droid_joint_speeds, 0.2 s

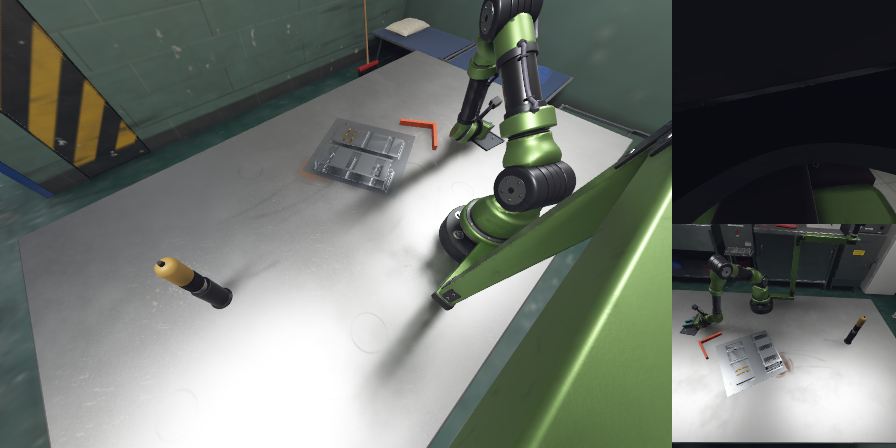R joints 27 51 -20 123 -150 63 -11, 230 -437 28, 2 -94 -33, 100 2 1, 27. Camera 31 455 531, 39 -35 -85, -66 -75 0

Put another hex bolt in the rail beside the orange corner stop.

[-0.02, 0.06, -0.01, -0.02, 0.01, 0.05, -0.01, 0.83]
